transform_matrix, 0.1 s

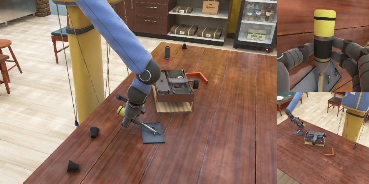R 494 -695 66, -30 53 -80, 25 85 47, 31, tips 0 -27 176, 15 26 178, -15 26 178. Base. Camera 869 -1639 757, -30 82 -48, 94 35 1
matrix: -0.922 0.247 -0.299 0.494 0.057 0.848 0.526 -0.695 0.383 0.468 -0.796 0.066; gripper: 0.031; thumb: 0.000 -0.027 0.176; index: 0.015 0.026 0.178; middle: -0.015 0.026 0.178
base: 0.000 0.000 0.000

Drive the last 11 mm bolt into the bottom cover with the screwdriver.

matrix: -0.920 0.237 -0.311 0.493 0.044 0.853 0.521 -0.699 0.388 0.466 -0.795 0.066; gripper: 0.016; thumb: 0.000 -0.005 0.168; index: 0.015 0.010 0.173; middle: -0.015 0.011 0.173
